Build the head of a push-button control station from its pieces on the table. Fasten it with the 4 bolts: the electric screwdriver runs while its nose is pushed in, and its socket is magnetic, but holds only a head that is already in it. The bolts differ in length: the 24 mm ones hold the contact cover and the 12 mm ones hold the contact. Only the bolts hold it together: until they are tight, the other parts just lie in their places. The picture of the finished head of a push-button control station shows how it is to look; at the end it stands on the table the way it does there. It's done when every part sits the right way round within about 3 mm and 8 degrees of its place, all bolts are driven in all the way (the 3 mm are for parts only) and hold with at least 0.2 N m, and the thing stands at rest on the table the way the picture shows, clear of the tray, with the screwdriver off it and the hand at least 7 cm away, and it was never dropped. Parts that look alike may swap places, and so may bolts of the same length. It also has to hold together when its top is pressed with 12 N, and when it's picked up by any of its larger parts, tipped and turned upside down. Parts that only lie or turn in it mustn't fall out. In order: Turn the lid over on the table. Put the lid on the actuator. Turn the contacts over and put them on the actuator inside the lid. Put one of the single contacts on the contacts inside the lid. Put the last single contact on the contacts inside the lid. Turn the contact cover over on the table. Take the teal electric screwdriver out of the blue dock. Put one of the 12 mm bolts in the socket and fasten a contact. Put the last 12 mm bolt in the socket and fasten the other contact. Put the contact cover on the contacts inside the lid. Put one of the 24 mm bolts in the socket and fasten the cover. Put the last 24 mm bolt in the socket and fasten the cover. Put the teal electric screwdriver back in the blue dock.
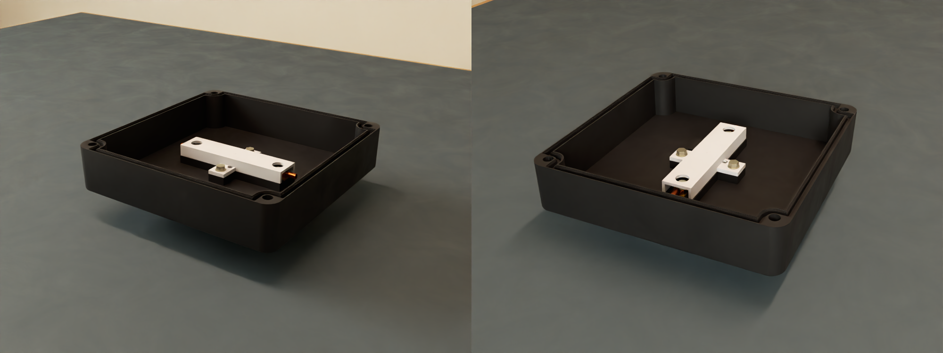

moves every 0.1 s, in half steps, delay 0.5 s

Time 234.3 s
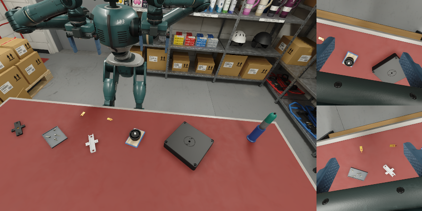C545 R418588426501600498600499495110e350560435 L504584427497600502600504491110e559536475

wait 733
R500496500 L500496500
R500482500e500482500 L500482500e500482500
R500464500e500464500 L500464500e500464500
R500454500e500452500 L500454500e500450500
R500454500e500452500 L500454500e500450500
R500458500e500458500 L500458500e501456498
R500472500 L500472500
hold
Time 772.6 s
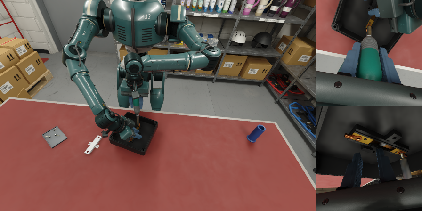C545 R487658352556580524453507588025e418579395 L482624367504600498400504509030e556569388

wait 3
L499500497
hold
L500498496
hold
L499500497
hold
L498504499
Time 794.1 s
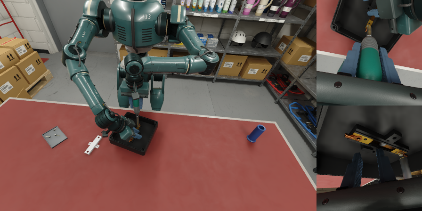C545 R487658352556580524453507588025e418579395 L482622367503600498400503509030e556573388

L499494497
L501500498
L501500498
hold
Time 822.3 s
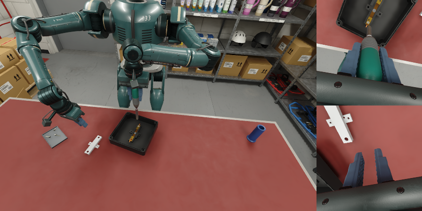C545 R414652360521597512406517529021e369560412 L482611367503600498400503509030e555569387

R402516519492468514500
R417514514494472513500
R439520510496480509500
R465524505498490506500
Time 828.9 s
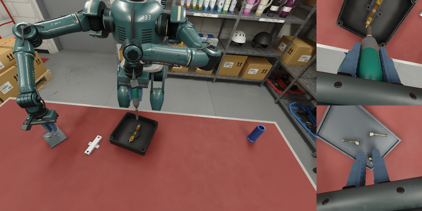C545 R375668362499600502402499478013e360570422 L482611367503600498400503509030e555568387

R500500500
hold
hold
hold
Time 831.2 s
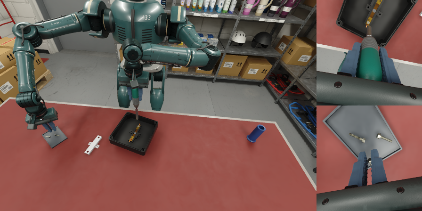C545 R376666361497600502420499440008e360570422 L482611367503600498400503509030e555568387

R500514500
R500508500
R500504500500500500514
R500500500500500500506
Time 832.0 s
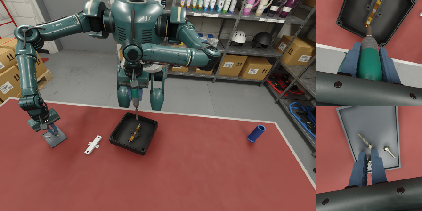C545 R376669361497600501440499420009e362572420 L482611367503600498400503509030e555569387

hold
hold
hold
hold
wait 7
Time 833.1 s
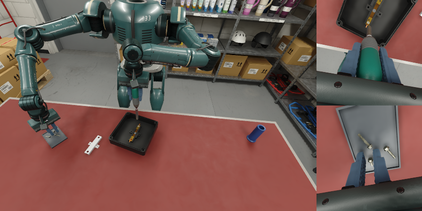C545 R376669361497600501440499420014e362571420 L482611367503600498400503509030e555569387

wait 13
R500494500
R499484502
R495470507
R488458512
R479456519
R470464524
R474484519
R487506510
R499514502
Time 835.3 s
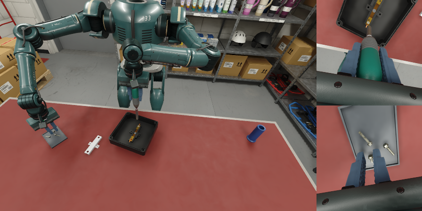C545 R376665362497600501440499420014e359568423 L482611367503600498400503509030e555569387

hold
R500502500
hold
hold
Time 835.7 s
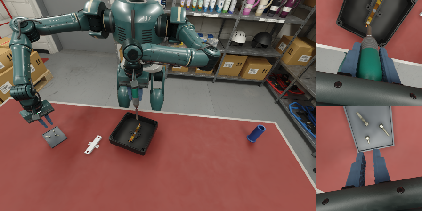C545 R371659366497600501440499420014e356566428 L482611367503600498400503509030e555569387

hold
hold
hold
hold
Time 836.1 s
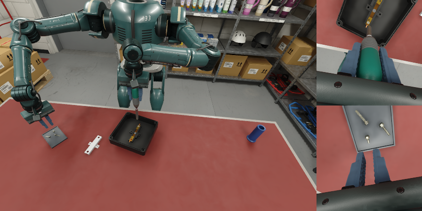C545 R371661366497600501440499420014e356567427 L482611367503600498400503509030e555569387

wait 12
R503508499
R504516495499502497497
R505526493499502497507
R505530493
R504530495
R503522497
R503518499
R503514499
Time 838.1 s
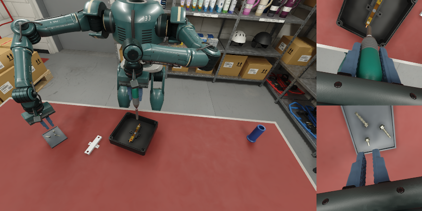C545 R371664365498600501439499421011e357568426 L482611367503600498400503509030e555569387

R500510500
hold
R500502500500500500489
hold
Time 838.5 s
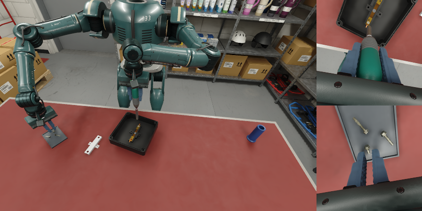C545 R372669364498600500439499421011e359571424 L482611367503600498400503509030e555569387

hold
hold
hold
hold
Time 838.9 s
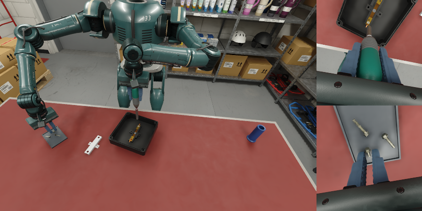C545 R372670364498600500439499421008e359572424 L482611367503600498400503509030e555569387

hold
hold
hold
hold
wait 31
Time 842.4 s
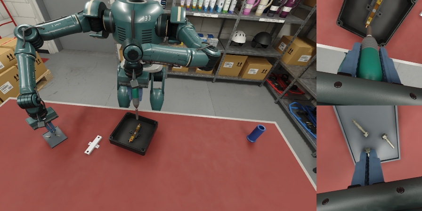C545 R372670364498600500439499421003e359572424 L482611367503600498400503509030e555569387

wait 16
R499500502
R499492502 L491496500500496500500
R499480502 L480490500500492500500
R503464499499500497500 L461482499500486500500
R512454498501496494500 L443476495500480500500e448464488
R534458497502488481500 L430474496498476499500
R561470496503480468500 L424472495498472499500
R581478494504474456500 L421472496500472500500
R594476490501468448500 L420468494500472500500
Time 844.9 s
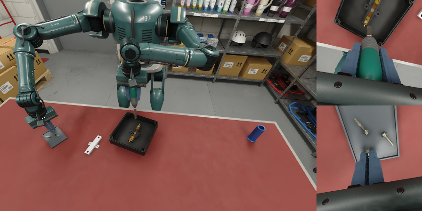C545 R372666364499600500439499421003e358570425 L478609366503600499400503503030e551568386

R598474490498468445500 L425472496500472500500
R596474489493468445500 L435478500500476500500
R597474488492470444500 L454490500499484502500
R597472488490472443500 L472502499497490501500
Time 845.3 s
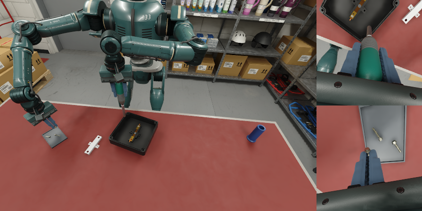C545 R383659364519598503451512414003e357570426 L462604365504600499401504484030e536561384

R597472488486474442500 L487510499
R594470489484476441500 L496514500500498500500
R591470492483480443500e536546478 L500510500
R591466492482482442500
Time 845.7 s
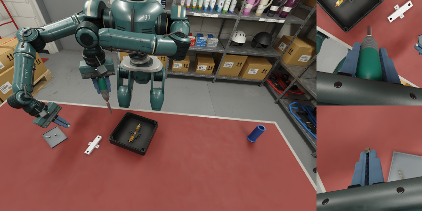C545 R403653362554584509480523405003e361577423 L449599364505600500405504468030e522558385

R584470493480486446500
R579474495482488451500
R568484499487492464500
R560492502492496479500
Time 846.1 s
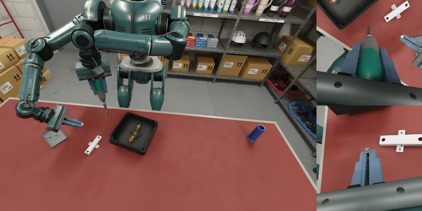C545 R423647359582555514506516401003e368587418 L447602364505600500406504465030e520559386

R546500505496500489500
R533504504
R519504502
hold
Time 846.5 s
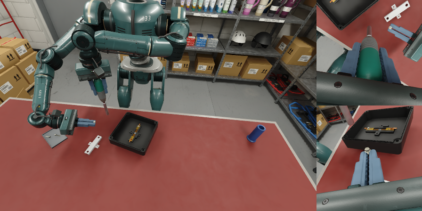C545 R437642358595528516517501401003e375595415 L447602364504600500406504465030e520559386

hold
hold
hold
hold
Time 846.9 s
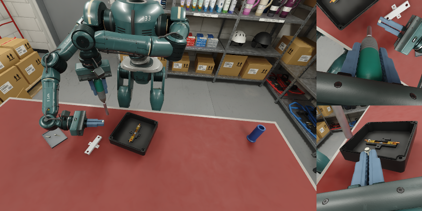C545 R446642359596522516517497402003e380599415 L447602364504600500406504465030e520559386

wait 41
L499500497500506500500
L497500492500512500500
L494502484500526500500
L490502478499538502500
L489502476499544502500
L489500476499544502500
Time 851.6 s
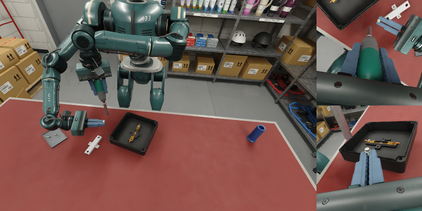C545 R446642359596522516517497402003e380599415 L447602364504600500406504467030e520559386

L492502479501536503500
L495502487499522502500
L499504493500510500500
L501506498
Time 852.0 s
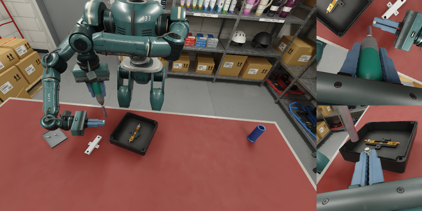C545 R446642359596522516517497402003e380599415 L445603360504600499401503490030e517559386

L500506500500502500500
L500504500
L500504500
hold
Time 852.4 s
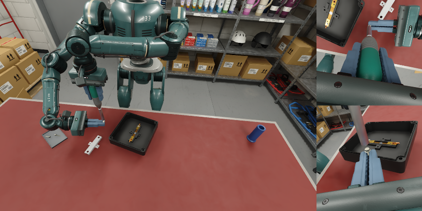C545 R446642359596522516517497402003e380599415 L444604357502600498400503509030e515559387

L501502503
L499502502
hold
L499500497
